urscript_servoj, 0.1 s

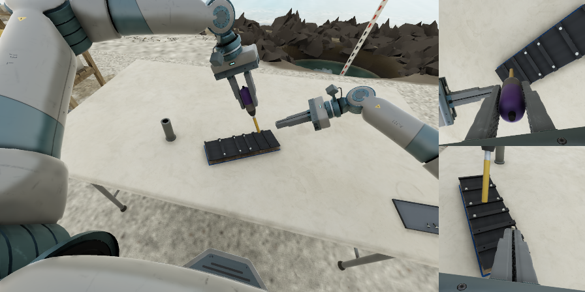R joints 68 40 -70 83 -60 62 -64, 678 -95 864, -2 82 -57, 100 2 0, 2. L joints 107 31 -100 98 114 -64 64, 617 37 986, 2 -41 -91, -1 91 -41, 33. Torso joints 612. Base. Head 14 50. Camera 130 19 1332, 62 16 -77, 24 -97 0
servoj([1.1870, 0.7041, -1.2218, 1.4416, -1.0487, 1.0743, -1.1088]) # right
rq_move(251) # right
servoj([1.8719, 0.5483, -1.7485, 1.7178, 1.9853, -1.1216, 1.1111]) # left
rq_move(190) # left
set_torso([0.612])
set_base([0.000, 0.000, 0.0000])
set_head([0.2453, 0.8729])

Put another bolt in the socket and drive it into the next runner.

servoj([1.1860, 0.7043, -1.2221, 1.4422, -1.0490, 1.0735, -1.1091]) # right
rq_move(255) # right
servoj([1.8572, 0.4712, -1.6937, 1.5301, 2.0445, -1.1722, 1.0161]) # left
rq_move(255) # left
set_base([0.000, 0.000, 0.0001])
set_head([0.2424, 0.8744])
